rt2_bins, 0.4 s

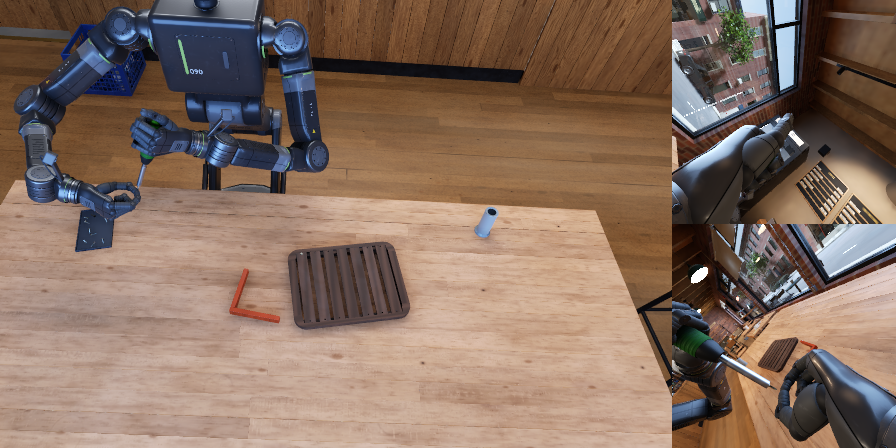R 447 -129 974, -56 80 -22, 83 55 -10, 0, tips 18 42 107, 19 51 108, 7 45 63, -10 43 56, -22 42 51. L 404 -102 1192, -29 -85 44, -93 15 -33, 0, tips 66 -94 79, 22 -40 75, 5 -37 73, -11 -31 68, -28 -41 74. Base. Camera 1212 330 1881, -61 3 -79, -2 100 6

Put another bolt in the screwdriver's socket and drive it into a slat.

0 134 98 125 124 129 123 255 127 127 128 128 129 128 128 128 128 128 128 128 128 128 129 147 150 118 132 132 147 255 128 128 128 128 128 128 128 128 128 128 128 128 128 128 128 128 128 128
